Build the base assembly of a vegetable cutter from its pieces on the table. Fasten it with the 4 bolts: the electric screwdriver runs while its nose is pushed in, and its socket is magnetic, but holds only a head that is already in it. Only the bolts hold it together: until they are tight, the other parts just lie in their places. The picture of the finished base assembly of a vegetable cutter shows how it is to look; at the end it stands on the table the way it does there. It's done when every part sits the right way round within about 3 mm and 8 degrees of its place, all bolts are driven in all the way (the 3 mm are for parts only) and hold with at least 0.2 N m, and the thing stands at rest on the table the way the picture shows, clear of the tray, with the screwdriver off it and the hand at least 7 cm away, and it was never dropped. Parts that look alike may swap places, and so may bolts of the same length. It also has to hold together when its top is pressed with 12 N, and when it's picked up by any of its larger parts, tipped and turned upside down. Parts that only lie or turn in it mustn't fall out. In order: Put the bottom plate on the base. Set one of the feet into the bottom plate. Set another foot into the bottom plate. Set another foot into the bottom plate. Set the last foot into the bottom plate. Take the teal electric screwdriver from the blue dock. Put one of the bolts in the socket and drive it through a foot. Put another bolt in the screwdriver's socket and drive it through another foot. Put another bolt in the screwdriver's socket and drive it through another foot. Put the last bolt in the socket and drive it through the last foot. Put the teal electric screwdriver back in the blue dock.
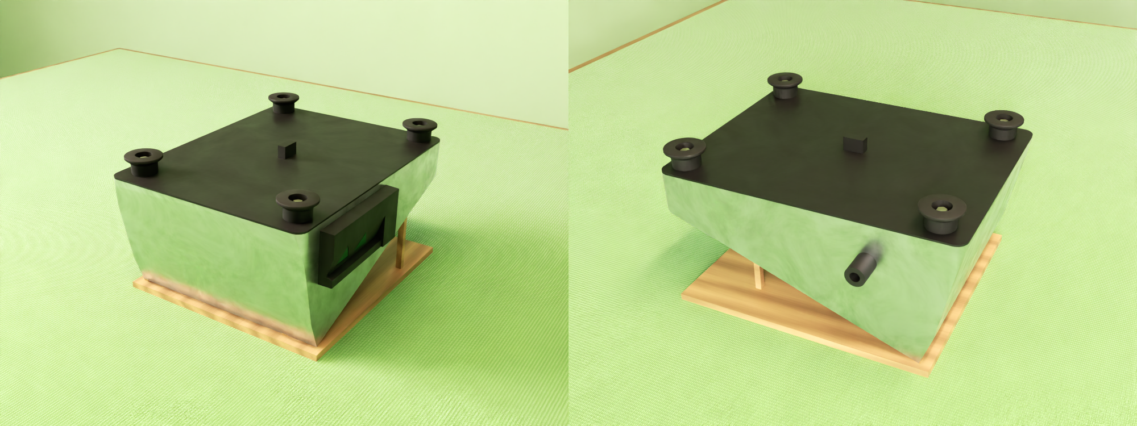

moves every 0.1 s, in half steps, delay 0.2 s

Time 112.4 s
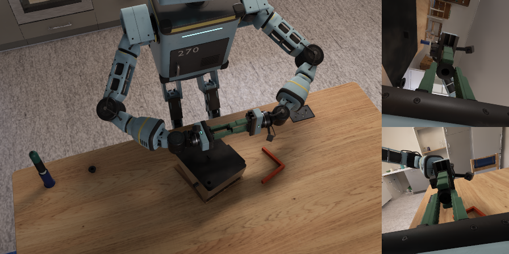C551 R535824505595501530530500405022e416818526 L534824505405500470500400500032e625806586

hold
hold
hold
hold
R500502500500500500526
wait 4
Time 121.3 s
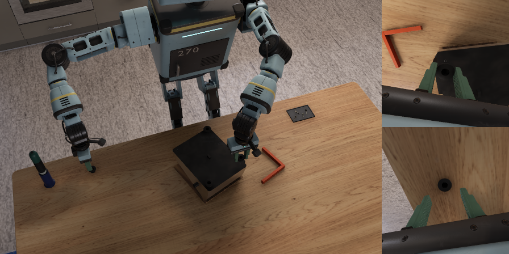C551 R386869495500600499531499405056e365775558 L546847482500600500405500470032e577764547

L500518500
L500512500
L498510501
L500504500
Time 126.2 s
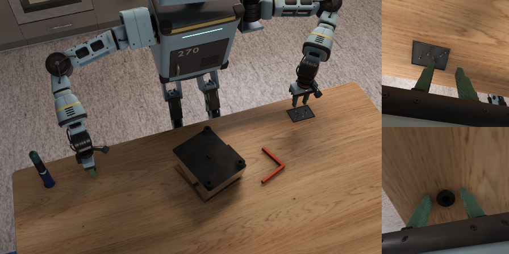C551 R387883496500600499531499405056e367782555 L620857565500600500405500470040e645771630

L517516522
L513510513
L508506507
hold
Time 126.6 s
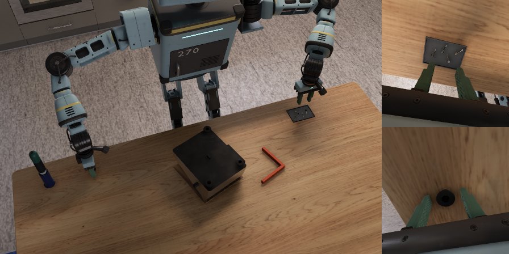C551 R387883496500600499531499405056e367782555 L627861572500600500405500470040e645774640

L500500500
hold
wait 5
R500500500500500500460
R500500500500500500460
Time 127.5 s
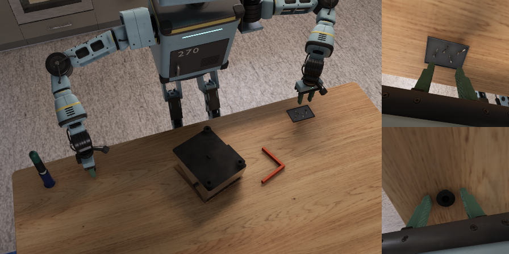C551 R387883496500600499531499405056e367782555 L628862573500600500405500470040e645774641

R500500500500500500460
R500500500500500500466
hold
hold
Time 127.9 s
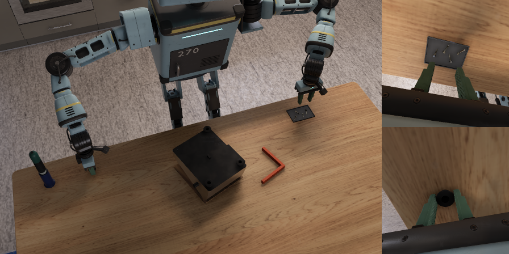C551 R387883496500600499531499405032e367782555 L628862573500600500405500470040e645774641

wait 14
R500494500
R503472500
R508450501500498500500
R521436501500494500500
R537430501502488499500
R551426503503484500500
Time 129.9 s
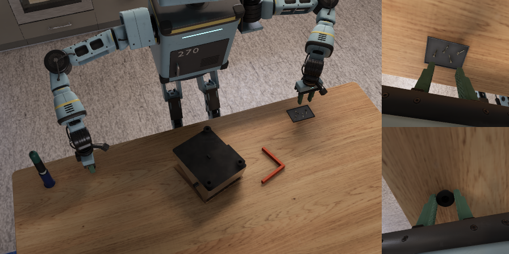C551 R388877496500600499531499405032e366779556 L628862573500600500405500470040e645774640

R559424504501484502500
R562424504500482500500
R565424505502482499500
R569430504502482499500
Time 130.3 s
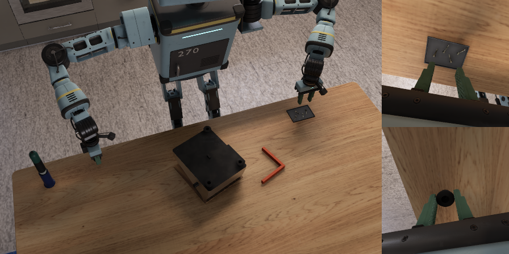C551 R400859497499600499543500409032e365774558 L628862573500600500405500470040e645774640

R574438503500480500500
R582452504500480500500e517518466
R589466506500482500500
R596476505500482500500
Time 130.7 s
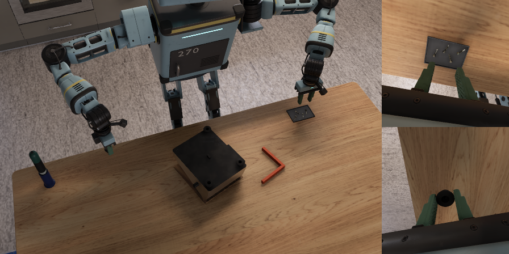C551 R414845497500600499554499416032e366775556 L628862573501600500405500470040e645774640

R600490507502480499500
R601494505500480500500
R599500506500482500500
R599500506500482500500
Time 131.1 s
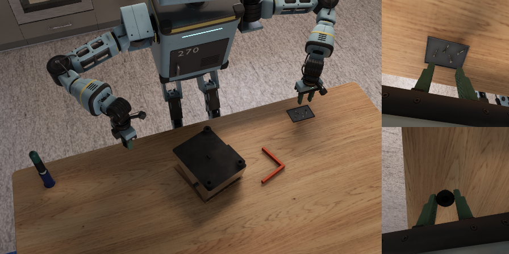C551 R434840499500600499565500424032e373782545 L628862573500600500405500470040e645774640

R600500507500482500500
R599500506500482500500
R596500505502484499500
R589500506499484498500
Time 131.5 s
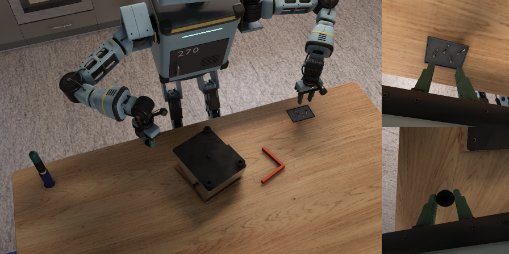C551 R456840500500600499575500434032e386791531 L628862573501600500405500470040e645774640

R576498506499486498500
R555500505500490500500e547504476
R535500503500494500500
R521500501499496498500
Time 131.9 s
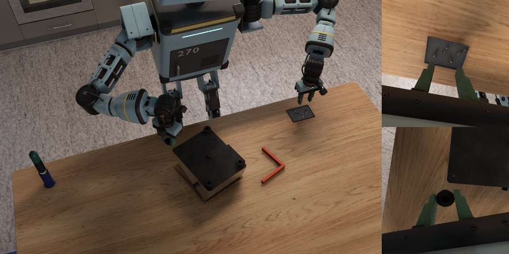C551 R476840501500600500583500444032e402797521 L628862573501600500405500470040e645774640

R513502500
hold
hold
hold
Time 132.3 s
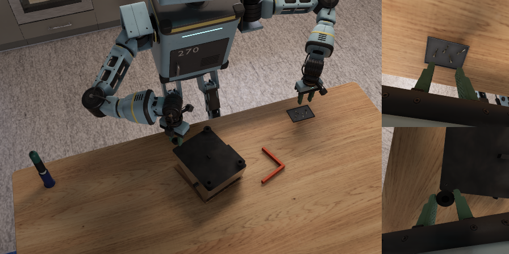C551 R481840501500600499584499446032e407797519 L628862573500600500405500470040e645773640

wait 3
R500500500501500502500
hold
hold
R500506500
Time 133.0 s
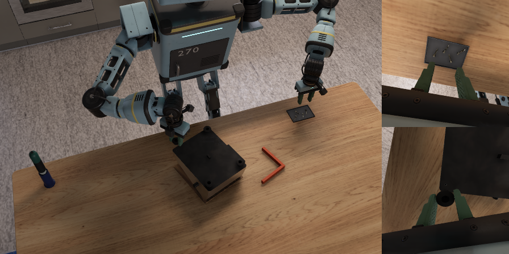C551 R481840501500600500584500446032e408797519 L628862573500600500405500470040e645773640

R501526502
R501542502
R500544500
R500538500
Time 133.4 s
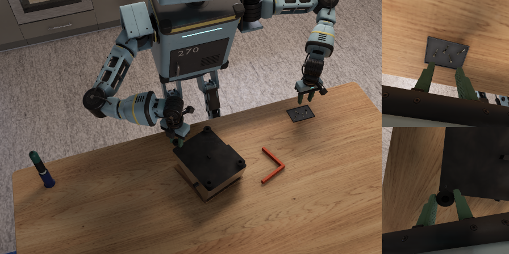C551 R481845501500600500584500446032e408800520 L628862573500600500405500470040e645773640

R501528502
R503518500
R500514500
R500512500
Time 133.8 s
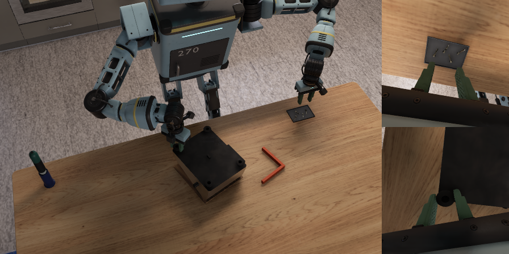C551 R482851501500600500584500446032e407802521 L628862573500600500405500470040e645773640

hold
R500502500500500500518
hold
hold
